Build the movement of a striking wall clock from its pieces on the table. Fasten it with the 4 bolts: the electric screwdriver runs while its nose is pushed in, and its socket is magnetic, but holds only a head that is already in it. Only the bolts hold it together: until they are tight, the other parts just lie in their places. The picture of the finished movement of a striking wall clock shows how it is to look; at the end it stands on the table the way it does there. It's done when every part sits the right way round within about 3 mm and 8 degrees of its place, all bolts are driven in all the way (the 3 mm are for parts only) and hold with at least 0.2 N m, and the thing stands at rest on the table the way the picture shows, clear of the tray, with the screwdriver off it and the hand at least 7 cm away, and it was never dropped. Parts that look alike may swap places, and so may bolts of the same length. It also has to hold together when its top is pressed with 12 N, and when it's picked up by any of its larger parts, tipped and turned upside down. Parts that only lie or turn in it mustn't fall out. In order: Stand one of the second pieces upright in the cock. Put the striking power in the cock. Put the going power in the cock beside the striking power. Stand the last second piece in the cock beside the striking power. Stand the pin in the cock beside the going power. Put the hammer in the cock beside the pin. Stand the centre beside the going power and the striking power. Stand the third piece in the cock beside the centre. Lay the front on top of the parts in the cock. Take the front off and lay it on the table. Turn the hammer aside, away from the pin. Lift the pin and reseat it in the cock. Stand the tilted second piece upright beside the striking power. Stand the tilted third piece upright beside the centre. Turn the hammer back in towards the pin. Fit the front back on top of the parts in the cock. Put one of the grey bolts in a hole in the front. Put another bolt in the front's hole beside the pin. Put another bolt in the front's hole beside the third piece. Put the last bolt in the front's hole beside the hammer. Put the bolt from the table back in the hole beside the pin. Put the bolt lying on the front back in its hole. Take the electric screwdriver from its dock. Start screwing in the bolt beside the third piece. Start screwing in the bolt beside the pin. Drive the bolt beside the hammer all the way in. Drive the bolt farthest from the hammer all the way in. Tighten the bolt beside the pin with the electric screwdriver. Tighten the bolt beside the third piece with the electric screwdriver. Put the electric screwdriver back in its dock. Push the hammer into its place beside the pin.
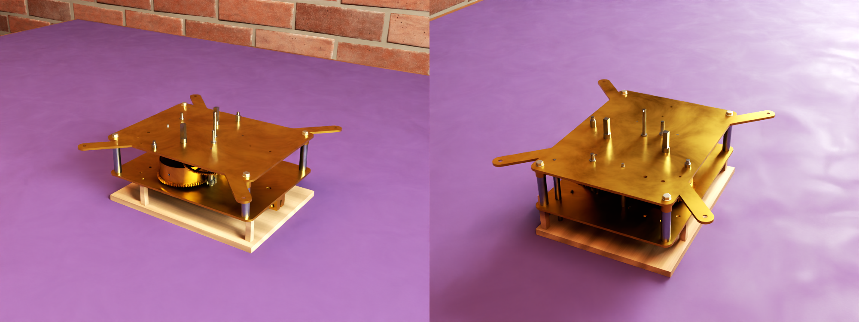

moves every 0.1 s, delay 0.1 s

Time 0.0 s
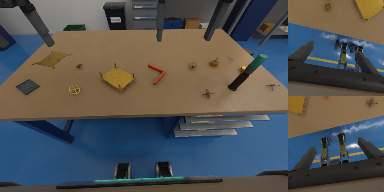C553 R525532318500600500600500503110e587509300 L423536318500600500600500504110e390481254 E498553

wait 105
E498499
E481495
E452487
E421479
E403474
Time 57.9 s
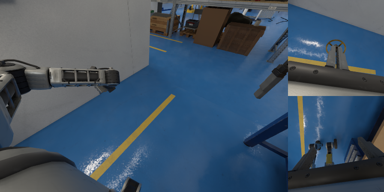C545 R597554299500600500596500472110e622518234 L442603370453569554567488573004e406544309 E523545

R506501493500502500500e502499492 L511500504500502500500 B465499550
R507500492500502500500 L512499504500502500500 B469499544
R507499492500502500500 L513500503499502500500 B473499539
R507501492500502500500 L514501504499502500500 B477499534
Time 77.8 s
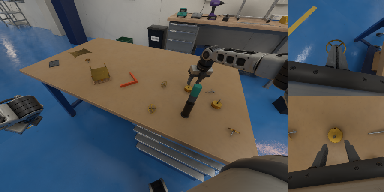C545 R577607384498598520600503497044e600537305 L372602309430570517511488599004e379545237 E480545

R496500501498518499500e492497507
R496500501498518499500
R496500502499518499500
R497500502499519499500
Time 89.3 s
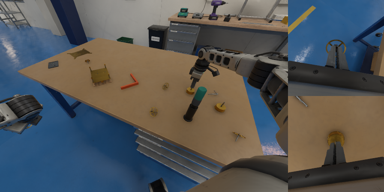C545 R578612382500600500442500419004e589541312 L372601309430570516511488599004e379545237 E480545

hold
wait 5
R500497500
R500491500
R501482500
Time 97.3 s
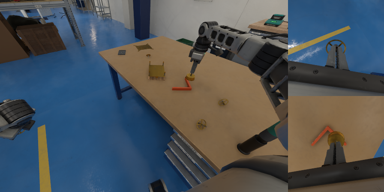C545 R570587386500600500446500416004e589532311 L367602303430570513507488599004e379546231 E480545

R490499505500498500500 L495500491499498500500 B564502544
R494499503 L497500494 B564503543
L498501498500499500500 B561503542
R501499498 L500500500 B556502539
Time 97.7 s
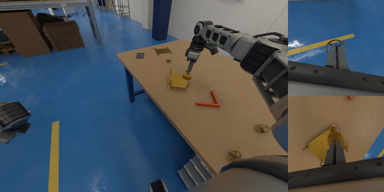C545 R567587387500600499448500415004e585532312 L366602299429570511504489599004e378545228 E480545

R505499497 L502499503500501500500 B549502534
R510500496501502501500 L505499508500502500500 B541501527
R513499494501503501500 L506499511500502500500 B531501521
R516498492500503500500 L508499512500503501500 B519500513
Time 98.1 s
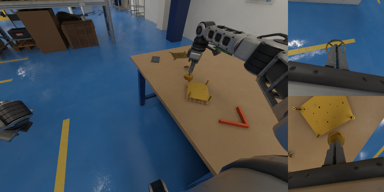C545 R570587386500600500447500416004e586532313 L367602302430570512506488599004e378546229 E480545

R518498491500503500500 L509499513501504500500e502499512 B507500505
R519499491500503500500e515497492 L510499513501503500500
R515499492500503501500 L509498511500502500500
R508498496 L505500507500502500500
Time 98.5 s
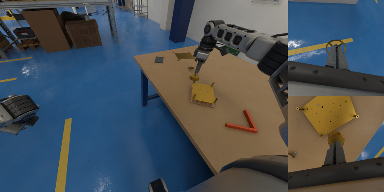C545 R577585383500600500443500418004e590531313 L371600308430570516510488599004e378544236 E480545

hold
hold
R500500500500500499500 L500500500
hold
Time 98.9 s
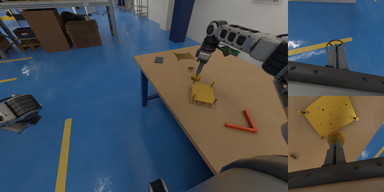C545 R578585382499600500442500419004e593530311 L371601309430569517512488599004e379544237 E480545

R501499500 L501500501
R501499499
R500500500 L500500500
L499500499
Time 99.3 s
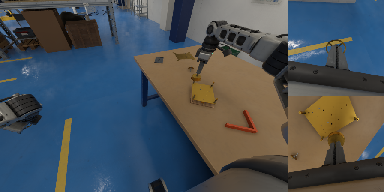C545 R579585382500600500442500419004e593530311 L372601309430570517512488599004e379545237 E480545

R500500500500499500500
R505504497500495500500
R511510495500490500500
R515515493500487501500
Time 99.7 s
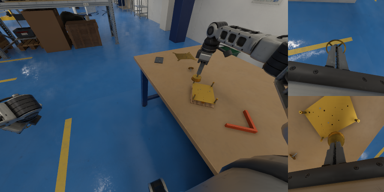C545 R580587381500600500446500416004e593530311 L371601309430570517512488599004e379545237 E480545

R516516493500486501500
R515515493500487500500
R511512495500488500500
R506507497500492500500
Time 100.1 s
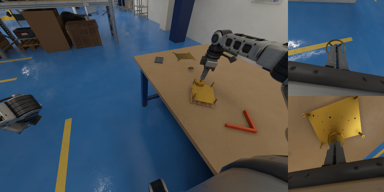C545 R587594378500600500464500407004e598533308 L371601309430570517512488599004e379545237 E480545

R502502499
hold
hold
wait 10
R500502500
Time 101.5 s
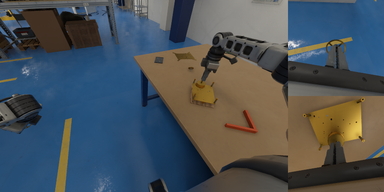C545 R588595378500600500469500405004e598534307 L371601309430570517512488599004e379545237 E480545

R500506501
R500511502
R500514501
R500513501500500499500
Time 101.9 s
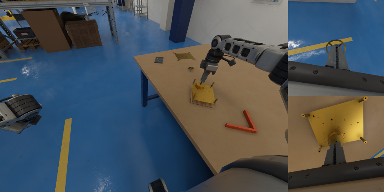C545 R588599378500600500469500405004e598535308 L371601309430570517512488599004e379545237 E480545

R500510500
R500506500
hold
R500500500
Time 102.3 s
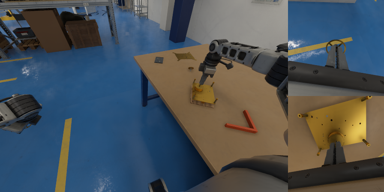C545 R588603379500600500469500405004e597537308 L371601309430570517512488599004e379545237 E480545

R500500500
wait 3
R501501500
R501502500
R501502500
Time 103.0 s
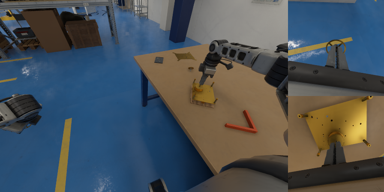C545 R588603379500600500469500405004e597537308 L371601309430570517512488599004e379545237 E480545

R500501500
hold
R500501500500499500500
hold
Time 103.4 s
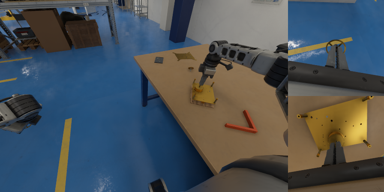C545 R588604379500600500469500405004e596537308 L371601309430570517512488599004e379545237 E480545

hold
hold
R500500500500500500514
R500500500500500500510
hold
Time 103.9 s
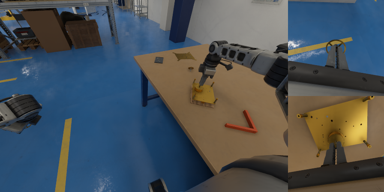C545 R588604379500600500470500405018e596537308 L371601309430570517512488599004e379545237 E480545

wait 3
R500499500
R501494500
R501487500
R501481499
